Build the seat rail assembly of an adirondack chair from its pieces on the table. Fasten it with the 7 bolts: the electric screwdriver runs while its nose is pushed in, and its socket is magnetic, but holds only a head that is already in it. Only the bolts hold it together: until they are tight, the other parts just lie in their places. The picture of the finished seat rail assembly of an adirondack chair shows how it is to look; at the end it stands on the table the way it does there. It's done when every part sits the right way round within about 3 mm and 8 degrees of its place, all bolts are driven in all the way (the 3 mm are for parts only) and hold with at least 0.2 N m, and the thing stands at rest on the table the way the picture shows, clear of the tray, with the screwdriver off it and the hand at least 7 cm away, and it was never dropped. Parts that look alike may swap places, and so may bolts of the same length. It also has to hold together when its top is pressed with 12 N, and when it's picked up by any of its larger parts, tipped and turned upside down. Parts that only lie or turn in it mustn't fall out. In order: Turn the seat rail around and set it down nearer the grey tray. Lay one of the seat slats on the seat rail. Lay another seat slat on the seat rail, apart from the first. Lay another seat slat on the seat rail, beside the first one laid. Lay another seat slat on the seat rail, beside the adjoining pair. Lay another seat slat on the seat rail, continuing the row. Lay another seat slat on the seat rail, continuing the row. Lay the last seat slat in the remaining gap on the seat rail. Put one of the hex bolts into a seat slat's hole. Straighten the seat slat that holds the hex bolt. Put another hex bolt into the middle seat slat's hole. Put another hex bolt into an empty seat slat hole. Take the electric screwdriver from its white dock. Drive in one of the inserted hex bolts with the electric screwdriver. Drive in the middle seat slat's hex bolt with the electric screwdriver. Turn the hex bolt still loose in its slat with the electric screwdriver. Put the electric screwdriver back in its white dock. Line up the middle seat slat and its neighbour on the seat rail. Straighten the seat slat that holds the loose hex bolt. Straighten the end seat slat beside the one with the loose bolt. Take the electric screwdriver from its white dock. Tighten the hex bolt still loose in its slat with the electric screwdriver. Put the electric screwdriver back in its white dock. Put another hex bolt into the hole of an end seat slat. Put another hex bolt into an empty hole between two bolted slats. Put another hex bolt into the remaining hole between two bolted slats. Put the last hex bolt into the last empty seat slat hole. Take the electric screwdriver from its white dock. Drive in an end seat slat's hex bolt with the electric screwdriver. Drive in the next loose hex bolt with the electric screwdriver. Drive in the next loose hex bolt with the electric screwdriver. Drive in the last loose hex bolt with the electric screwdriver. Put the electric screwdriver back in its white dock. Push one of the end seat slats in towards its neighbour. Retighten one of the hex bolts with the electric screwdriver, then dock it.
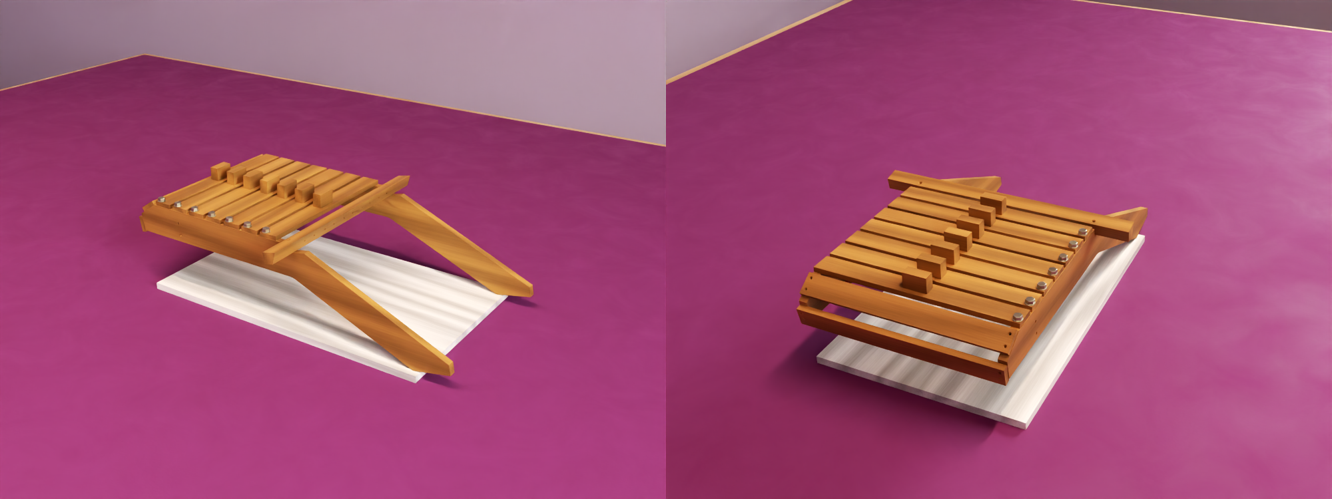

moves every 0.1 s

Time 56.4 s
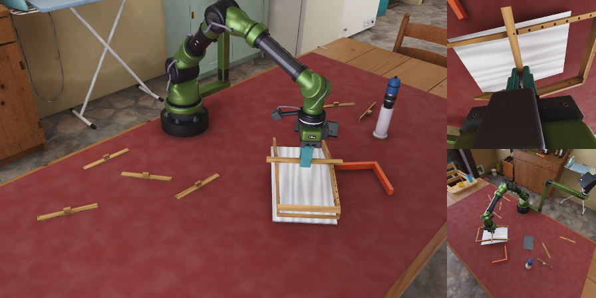C535 R557666468500600499487499401010e501580513

R500499512500532500500
R501499512501533500500
R501499511501533500500
R501499510500532500500e501496507
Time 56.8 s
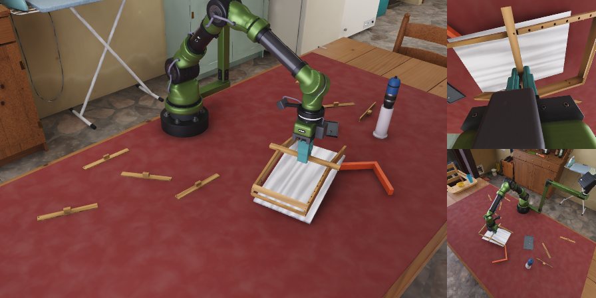C535 R557666472500600499447499415010e502578518

R501499509500532500500
R500500509501533500500
R499500509501533500500
R498499509500532500500
